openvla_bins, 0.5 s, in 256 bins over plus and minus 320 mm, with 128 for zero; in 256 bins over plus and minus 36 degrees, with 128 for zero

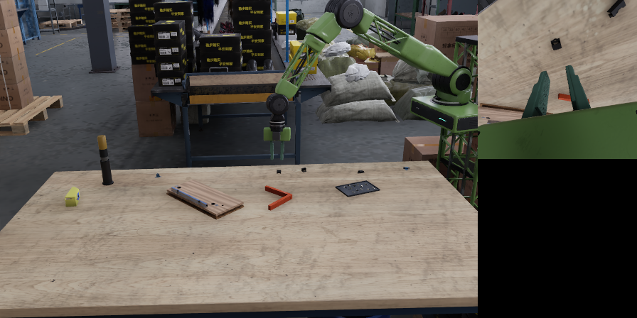R 164 3 2090, 1 98 21, 99 2 -15, 30. Base. Camera 845, -3 -93 -37

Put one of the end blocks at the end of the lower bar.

128 141 132 128 128 128 74 128 128 128
